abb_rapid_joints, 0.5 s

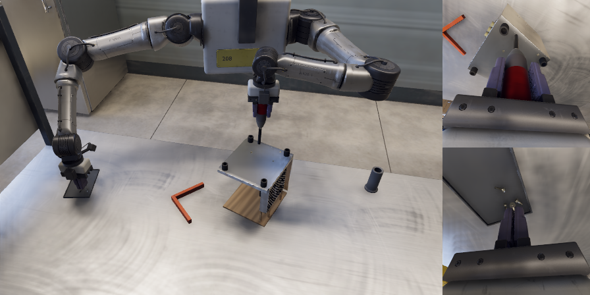R joints 31 83 -69 86 88 -48 13, 356 -614 47, 7 4 -100, 21 98 5, 2. L joints 86 22 -83 128 90 -96 100, 342 29 322, 0 0 -100, 10 99 0, 34. Torso joints 381. Base. Camera 1281 -154 960, -77 4 -64, 6 100 -1
T_ROB_R: MoveAbsJ [30.9,82.9,-68.7,85.8,88.3,-48.4,13.4], vmax, fine, tool0;
T_ROB_R: g_MoveTo 1.8;
T_ROB_L: MoveAbsJ [86.1,22.3,-83.1,128.0,90.0,-96.4,99.7], vmax, fine, tool0;
T_ROB_L: g_MoveTo 33.7;
Set_torso [381.2];
Set_base [0.0,0.0,0.0];

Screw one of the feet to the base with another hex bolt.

T_ROB_R: MoveAbsJ [41.6,74.3,-68.3,86.6,95.4,-70.4,30.2], vmax, fine, tool0;
T_ROB_R: g_MoveTo 0.5;
T_ROB_L: MoveAbsJ [85.6,22.5,-83.5,128.1,89.1,-96.0,99.6], vmax, fine, tool0;
T_ROB_L: g_MoveTo 0.0;
